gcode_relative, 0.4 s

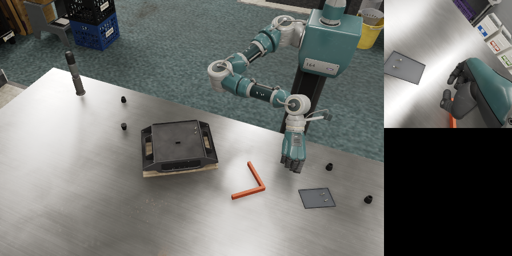R 551 19 118, 0 0 -100, 95 30 0, 4, tips 18 33 106, 18 61 108, 7 43 74, -10 40 66, -21 39 59. Base. Camera 1332 -39 1010, -65 -27 -71, -39 92 1

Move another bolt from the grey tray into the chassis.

G91 G1 X7.6 Y61.2 Z0.1 A-0.2 B0.2 C16.0 S4.0
